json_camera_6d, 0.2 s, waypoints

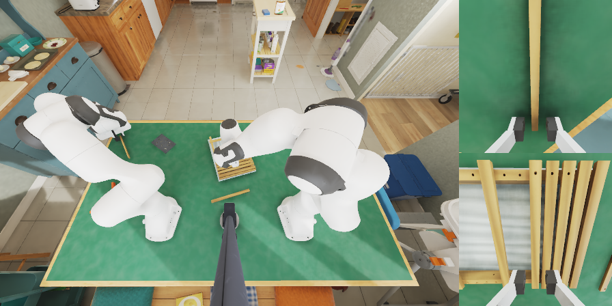R 8 12 907, 4 50 87, 28 83 -49, 24. L -778 -122 1083, -2 51 86, -82 48 -31, 26. Head 0 60. Camera 1656, 0 -50 -87
{"right": {"position": [0.008, 0.012, 0.907], "rotation": [0.960, -0.260, 0.108, 0.279, 0.827, -0.488], "gripper": 0.024}, "left": {"position": [-0.778, -0.122, 1.083], "rotation": [0.568, 0.714, -0.410, -0.823, 0.479, -0.307], "gripper": 0.026}, "head": [-0.001, 1.048]}

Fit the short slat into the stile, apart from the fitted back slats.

{"right": {"position": [0.008, 0.013, 0.907], "rotation": [0.960, -0.260, 0.107, 0.279, 0.827, -0.488], "gripper": 0.024}, "left": {"position": [-0.778, -0.122, 1.083], "rotation": [0.568, 0.713, -0.410, -0.823, 0.479, -0.307], "gripper": 0.001}, "head": [-0.002, 1.049]}
